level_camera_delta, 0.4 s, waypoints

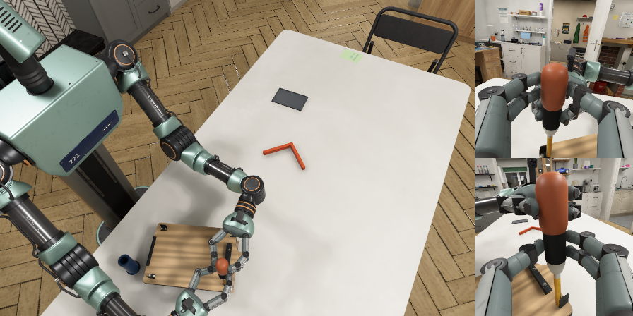R -89 885 214, 66 3 75, 75 1 -66, 22, tips 0 -19 144, 12 21 146, -12 21 146. L -80 836 225, -36 -1 -93, -93 -3 36, 27, tips 0 23 145, 12 -22 146, -12 -22 146. Base. Camera 1088, -4 83 56, 100 5 0

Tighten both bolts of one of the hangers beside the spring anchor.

R500496500500500500485t500529486i500474489m500472488 L500497499500500500485t500468485i500524490m500526489 B500500500
